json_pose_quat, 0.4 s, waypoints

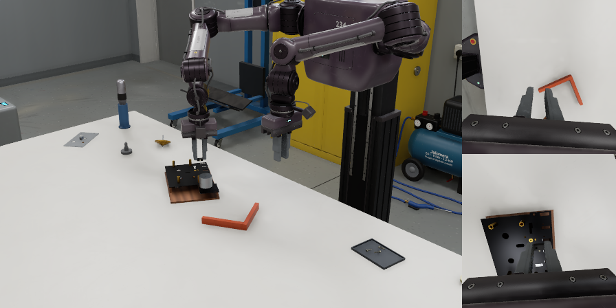R 479 -239 78, 0 0 -100, -85 52 0, 18. L 482 125 198, 0 0 -100, 100 0 0, 19. Base. Camera 1553 1134 842, -61 -69 -40, -75 66 -1
{"right": {"position": [0.479, -0.239, 0.078], "rotation": [0.001, -0.490, 0.872, -0.001], "gripper": 0.018}, "left": {"position": [0.482, 0.125, 0.198], "rotation": [0.001, -0.708, -0.706, 0.001], "gripper": 0.019}, "base": [0.000, 0.000, 0.000]}

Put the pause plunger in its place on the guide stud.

{"right": {"position": [0.492, -0.242, 0.056], "rotation": [0.000, -0.494, 0.870, 0.000], "gripper": 0.000}}
